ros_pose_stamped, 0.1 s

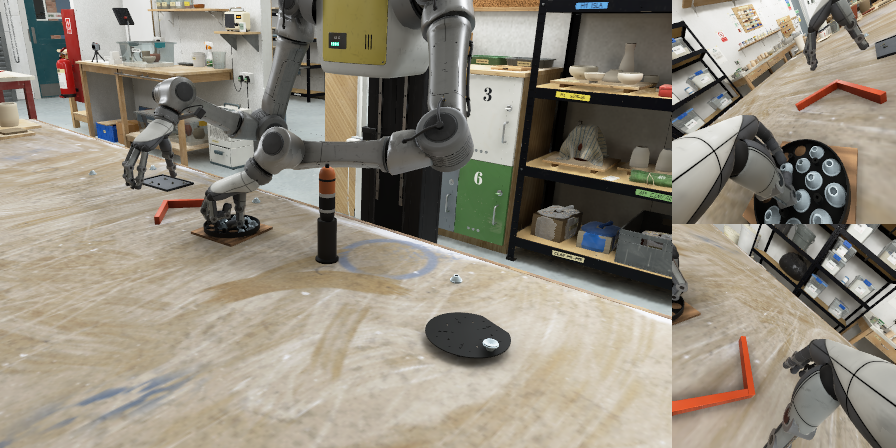R 550 -293 72, 0 0 -100, 99 14 0, 104, tips 9 -10 133, 25 112 135, 7 113 135, -11 113 131. L 557 -1 17, 3 -16 -99, -77 62 -13, 3, tips 18 -38 122, 19 -66 123, 7 -48 73, -11 -44 65. Base. Camera 1237 966 457, -69 -63 -35, -68 74 1
right_pose: {position: {x: 0.5501, y: -0.2925, z: 0.0717}, orientation: {x: 0.657, y: 0.754, z: -0.002, w: 0.000}}
right_gripper: {position: 0.1037}
right_thumb: {thumb_x: 0.0088, thumb_y: -0.0099, thumb_z: 0.1331}
right_index: {index_x: 0.0249, index_y: 0.1123, index_z: 0.1349}
right_middle: {middle_x: 0.0065, middle_y: 0.1127, middle_z: 0.1353}
right_ring: {ring_x: -0.0114, ring_y: 0.1131, ring_z: 0.1313}
left_pose: {position: {x: 0.5569, y: -0.0013, z: 0.0171}, orientation: {x: 0.429, y: -0.900, z: 0.081, w: 0.022}}
left_gripper: {position: 0.0031}
left_thumb: {thumb_x: 0.0176, thumb_y: -0.0378, thumb_z: 0.1222}
left_index: {index_x: 0.0189, index_y: -0.0664, index_z: 0.1232}
left_middle: {middle_x: 0.0069, middle_y: -0.0478, middle_z: 0.0728}
left_ring: {ring_x: -0.0105, ring_y: -0.0445, ring_z: 0.0654}
base: {forward: 0.0000, left: 0.0000, turn_left: 0.000}

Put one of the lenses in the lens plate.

right_pose: {position: {x: 0.5499, y: -0.2924, z: 0.0718}, orientation: {x: 0.657, y: 0.754, z: -0.002, w: 0.001}}
right_index: {index_x: 0.0249, index_y: 0.1122, index_z: 0.1349}
right_ring: {ring_x: -0.0114, ring_y: 0.1131, ring_z: 0.1314}
left_pose: {position: {x: 0.5570, y: -0.0012, z: 0.0168}, orientation: {x: 0.429, y: -0.899, z: 0.081, w: 0.022}}
left_gripper: {position: 0.0010}
left_thumb: {thumb_x: 0.0176, thumb_y: -0.0388, thumb_z: 0.1222}
left_index: {index_x: 0.0189, index_y: -0.0654, index_z: 0.1231}
left_middle: {middle_x: 0.0069, middle_y: -0.0479, middle_z: 0.0729}
left_ring: {ring_x: -0.0105, ring_y: -0.0445, ring_z: 0.0655}
base: {forward: 0.0001, left: 0.0000, turn_left: 0.000}
